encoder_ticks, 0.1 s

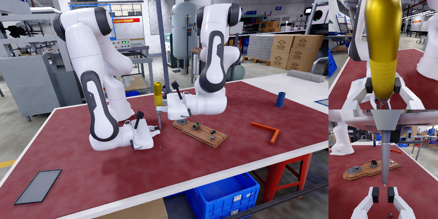R joints -18 35 11 137 80 85 10, 456 -200 94, 0 100 -1, 100 0 -1, 15. L joints 40 33 -2 114 111 80 32, 461 -177 218, -26 -96 4, -97 26 1, 33. Camera 1099 -321 519, -87 22 -44, 28 96 -6
1840,2441,2171,3611,2958,3015,2159,15,2499,2418,2027,3340,3316,2961,2415,33

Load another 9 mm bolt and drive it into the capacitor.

1852,2399,2177,3659,2975,2984,2151,24,2475,2398,2016,3372,3290,2989,2411,0
